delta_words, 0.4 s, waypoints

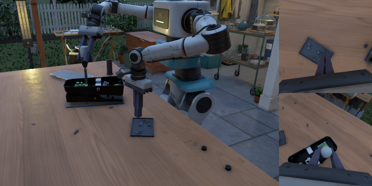R -289 295 1172, -28 87 -42, -83 0 56, 37. L -7 477 916, 0 100 0, -63 0 77, 3. Base. Camera 1282, 0 38 92, 100 0 0

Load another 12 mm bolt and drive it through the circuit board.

R up 7 away 1 tipaway 0 close 10 L left 6 up 4 away 7 tipaway 5 ccw 4 tipright 2 close 3 B500500500
